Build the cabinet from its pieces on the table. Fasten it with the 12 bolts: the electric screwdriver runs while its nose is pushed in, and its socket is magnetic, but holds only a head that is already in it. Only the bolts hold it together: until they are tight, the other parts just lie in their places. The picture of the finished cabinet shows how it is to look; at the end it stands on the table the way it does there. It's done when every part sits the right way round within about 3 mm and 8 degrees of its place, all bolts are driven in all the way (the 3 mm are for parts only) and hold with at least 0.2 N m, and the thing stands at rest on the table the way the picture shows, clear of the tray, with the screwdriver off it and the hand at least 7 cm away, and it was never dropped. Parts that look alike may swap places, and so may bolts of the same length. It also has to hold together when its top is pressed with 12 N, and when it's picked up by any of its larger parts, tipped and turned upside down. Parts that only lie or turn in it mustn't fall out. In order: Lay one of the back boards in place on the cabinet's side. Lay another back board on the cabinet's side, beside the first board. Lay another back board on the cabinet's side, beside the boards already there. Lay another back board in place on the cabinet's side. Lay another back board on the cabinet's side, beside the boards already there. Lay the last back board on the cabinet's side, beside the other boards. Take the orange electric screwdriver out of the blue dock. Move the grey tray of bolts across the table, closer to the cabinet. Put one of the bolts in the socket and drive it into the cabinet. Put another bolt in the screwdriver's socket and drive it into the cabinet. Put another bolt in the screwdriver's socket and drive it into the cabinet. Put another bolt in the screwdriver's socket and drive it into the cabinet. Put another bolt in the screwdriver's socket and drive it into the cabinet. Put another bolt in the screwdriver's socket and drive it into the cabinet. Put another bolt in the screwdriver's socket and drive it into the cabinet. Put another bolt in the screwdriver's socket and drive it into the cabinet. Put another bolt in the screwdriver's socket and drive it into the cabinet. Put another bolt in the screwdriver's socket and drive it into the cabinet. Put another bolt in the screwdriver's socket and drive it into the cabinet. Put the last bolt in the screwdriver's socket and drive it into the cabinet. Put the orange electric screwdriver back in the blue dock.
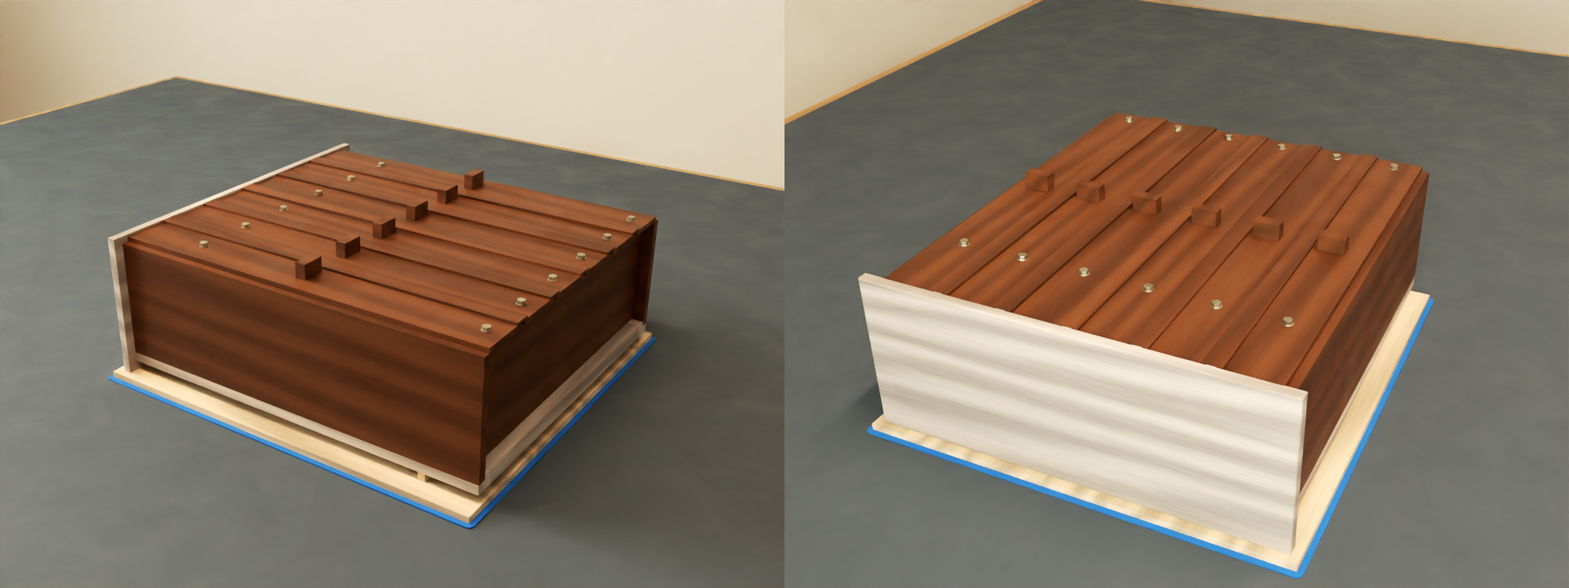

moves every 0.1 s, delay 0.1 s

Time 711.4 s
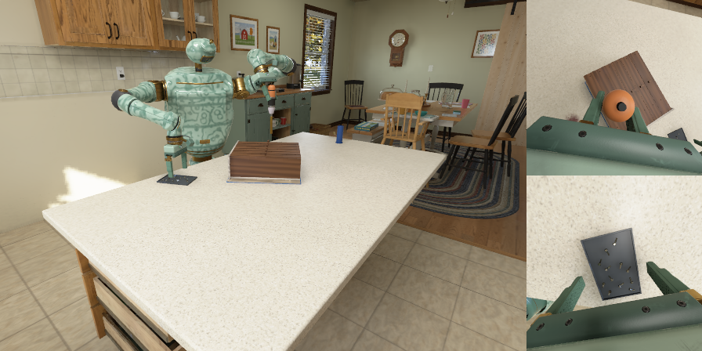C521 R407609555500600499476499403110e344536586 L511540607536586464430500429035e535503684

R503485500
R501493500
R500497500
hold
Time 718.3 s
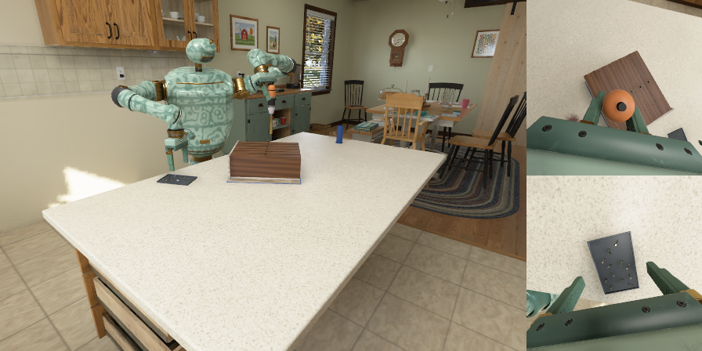C521 R408605555500600500476500403098e344534586 L511540607536586464430500429035e535503684

R505511500500491500500
R507514500500489500460
R507515500500488500464
R506514501500489500482
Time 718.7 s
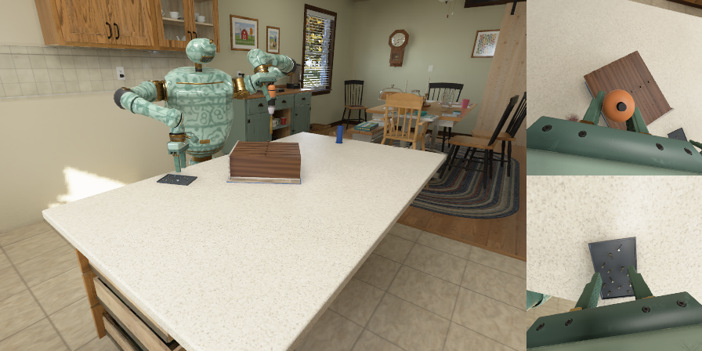C521 R411610555500600500490500401025e348537586 L511540607536586464430500429035e535503684

R504510501500492500500
R502505501500496500500
hold
hold
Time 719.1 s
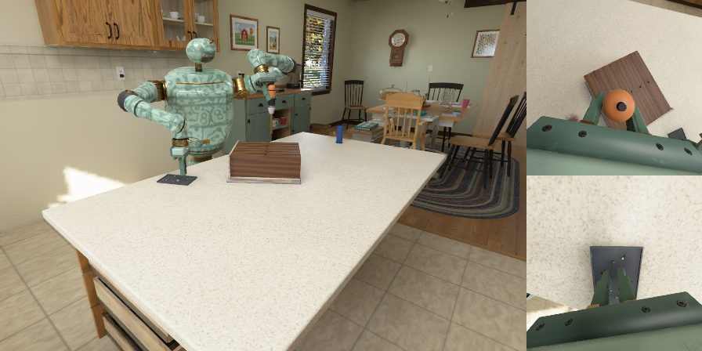C521 R412614555500600500500500400013e350539586 L511540607536586464430500429035e535503684

hold
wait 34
R500500500500499500503
R500502500
R500506501499499500497
